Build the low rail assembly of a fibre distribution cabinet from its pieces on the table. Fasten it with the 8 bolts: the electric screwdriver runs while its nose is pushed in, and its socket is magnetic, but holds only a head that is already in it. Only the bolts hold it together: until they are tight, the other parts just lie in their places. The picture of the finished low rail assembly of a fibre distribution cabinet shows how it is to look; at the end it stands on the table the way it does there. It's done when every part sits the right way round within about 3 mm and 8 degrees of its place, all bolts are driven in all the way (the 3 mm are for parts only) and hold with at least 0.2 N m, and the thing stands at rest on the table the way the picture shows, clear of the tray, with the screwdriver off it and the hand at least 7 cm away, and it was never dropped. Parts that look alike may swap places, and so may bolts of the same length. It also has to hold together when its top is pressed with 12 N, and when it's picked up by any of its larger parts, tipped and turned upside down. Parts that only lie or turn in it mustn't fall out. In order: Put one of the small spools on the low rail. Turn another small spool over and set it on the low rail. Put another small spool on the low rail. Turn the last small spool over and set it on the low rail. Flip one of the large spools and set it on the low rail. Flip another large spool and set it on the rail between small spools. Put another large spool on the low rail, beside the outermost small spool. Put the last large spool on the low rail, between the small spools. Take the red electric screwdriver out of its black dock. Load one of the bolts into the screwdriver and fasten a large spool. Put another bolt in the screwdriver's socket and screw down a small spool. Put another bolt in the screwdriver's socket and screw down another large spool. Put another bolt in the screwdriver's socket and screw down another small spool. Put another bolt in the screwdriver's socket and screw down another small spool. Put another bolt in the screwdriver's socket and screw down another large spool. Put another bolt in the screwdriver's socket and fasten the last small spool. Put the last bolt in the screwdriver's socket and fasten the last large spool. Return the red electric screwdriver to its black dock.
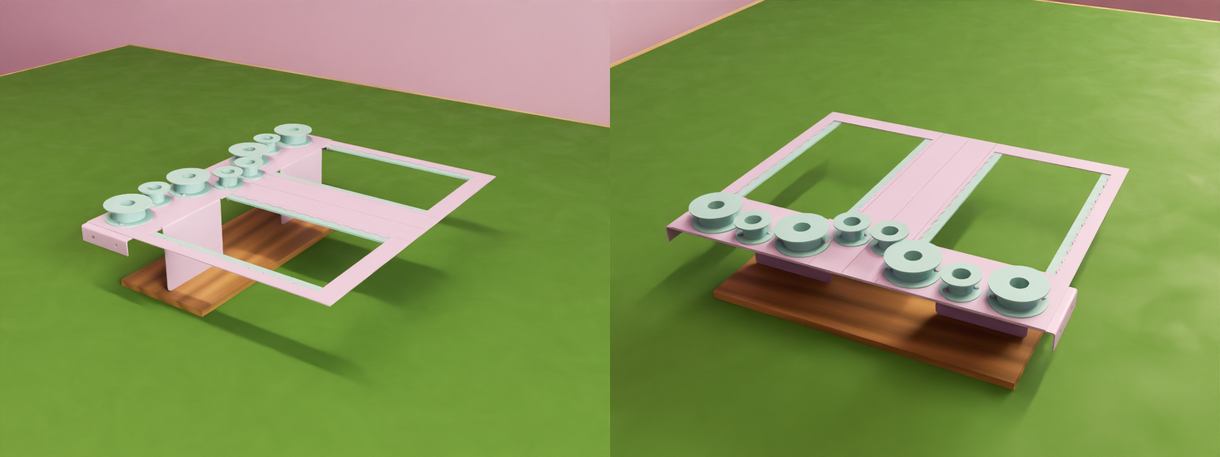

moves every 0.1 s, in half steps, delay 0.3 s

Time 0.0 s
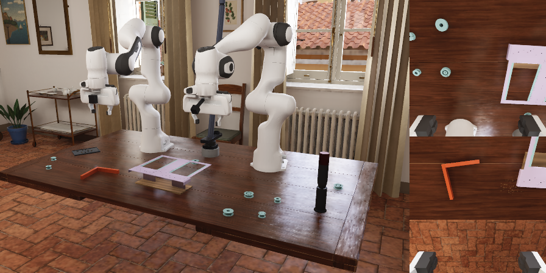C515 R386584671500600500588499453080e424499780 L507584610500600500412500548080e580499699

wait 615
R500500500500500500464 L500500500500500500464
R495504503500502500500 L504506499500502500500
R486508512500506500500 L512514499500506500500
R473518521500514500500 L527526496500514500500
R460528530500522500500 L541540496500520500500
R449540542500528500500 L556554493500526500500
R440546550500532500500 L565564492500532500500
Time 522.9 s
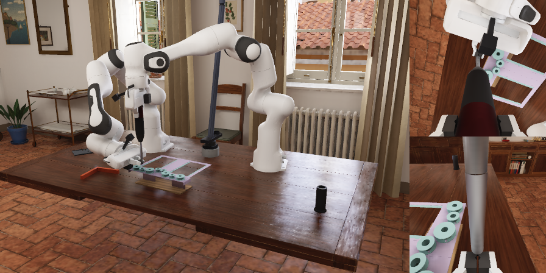C515 R437630630586521454453500412002e380535735 L436579631500600500525500597037e546513676

L500500500500538500500
L502500499500538500500
L500498500500538500500
L500498500500538500500
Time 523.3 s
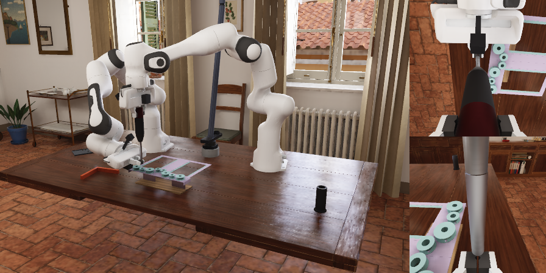C515 R436630630586521454453500412002e380536735 L436579631500600500552500586037e547513676

L500500500500538500500
L500500500500538500500
L500500500500538500500
L501500502500538500500
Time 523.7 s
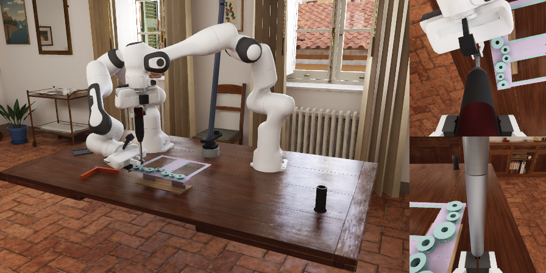C515 R437630630586521454453500412002e380535735 L436579631500600500575500567037e547513675

L501500502500530500500
L501500502
hold
hold
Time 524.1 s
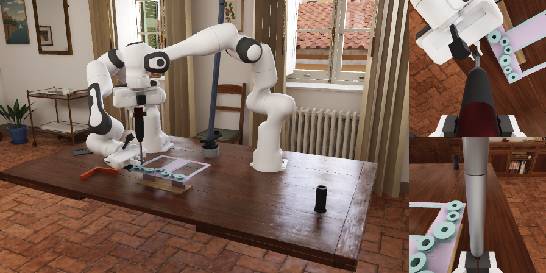C515 R437630630586521454453500412002e380536735 L436579631500600500590500543037e547513675

hold
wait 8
L500500500500510500500
L501500497500526500500
L501500497500536500500
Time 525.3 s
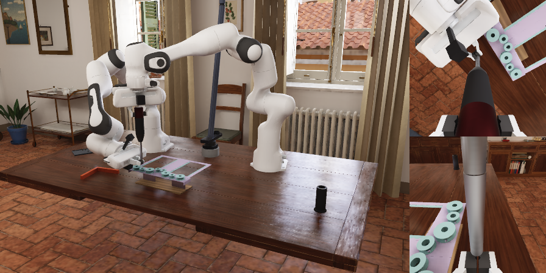C515 R437630630586521454453500412002e380536735 L436579631500600500592500540037e548513675

L501500497500538500500
L500500500500538500500
L501500502500538500500
L501500502500538500500
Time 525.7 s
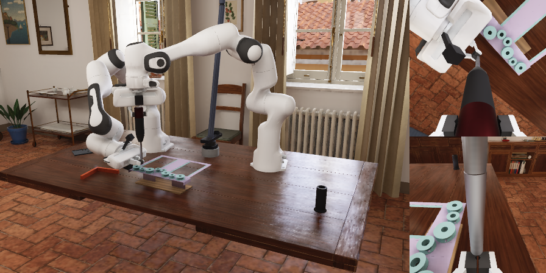C515 R436630630586521454453500412001e380536735 L436579630500600500599500517037e548513674

L501500502500538500500
L500500500500538500500
L500500500500538500500
L500500500502528499500
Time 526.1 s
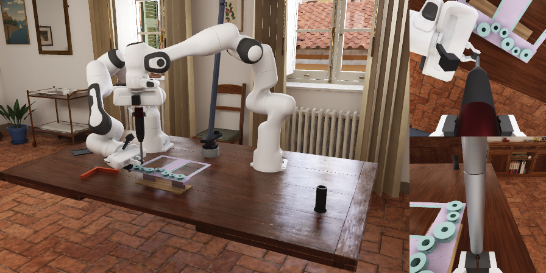C515 R437630630586521454453500412002e380536735 L436579631500600500599500488037e548513673

L500500500500512500500
hold
hold
hold
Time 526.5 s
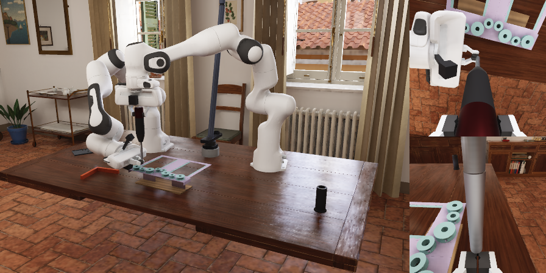C515 R437630630586522454453500412002e380536735 L436579631500600500595500468037e548513673

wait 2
L500498500
L500494500
L501488502500494500500
L501482502500484500500
L499478503500464500500
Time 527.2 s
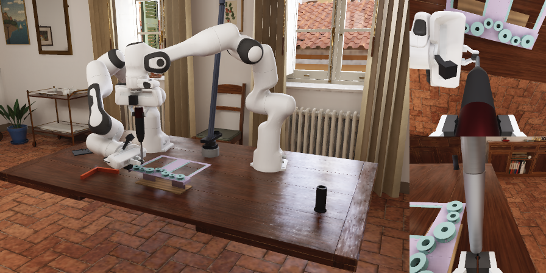C515 R437630630586521454453500412002e380536735 L436579631500600500595500468037e548513673

L498480504500446500500
L495482503500436500500
R500502500 L497484502500434500500
L498488501500444500500
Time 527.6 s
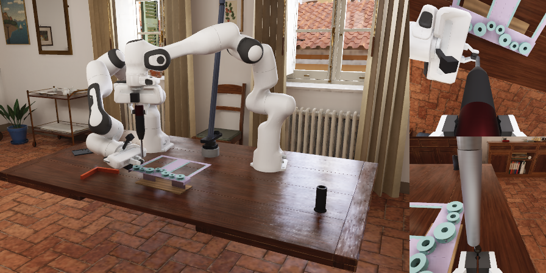C515 R437630630586521454453500412002e380535735 L436575631501600500600500494037e548513674

L498490501498458501500
L498492501500476500500
L498494501500492500500
L500496500500498500500
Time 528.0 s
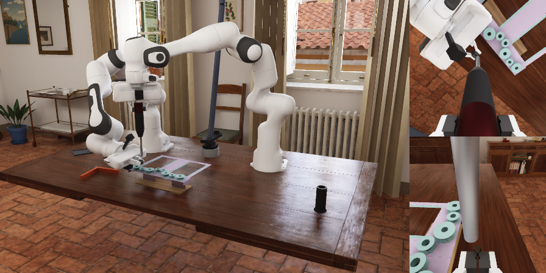C515 R437630630586521454453500412002e380536735 L436573631500600500593500538037e548513675

hold
hold
hold
hold
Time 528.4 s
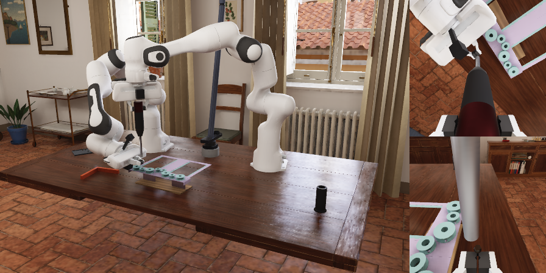C515 R437630630586521454453500412002e380536735 L436573632500600500592500539037e548513675

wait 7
L499498498
L499502498
L499504496
L501508494
L503512493
L504514495
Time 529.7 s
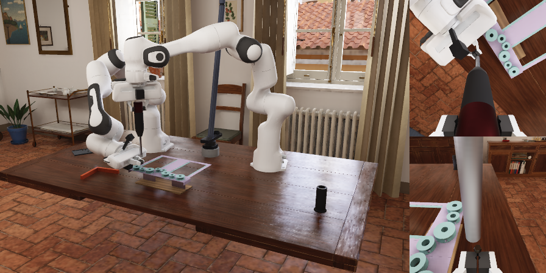C515 R437630630586521454453500412002e380536735 L436574631500600500592500539037e547513675

L503512498
L500508500
R500498500 L498504501
L500500500
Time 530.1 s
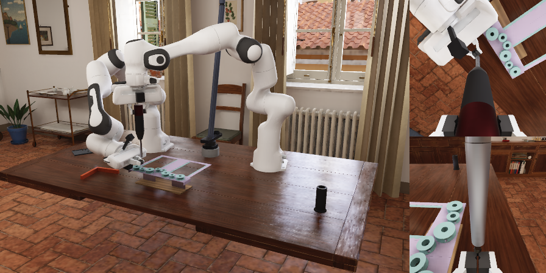C515 R437630630586521454453500412002e380536735 L436577630500600500592500539037e547513674

hold
hold
hold
hold
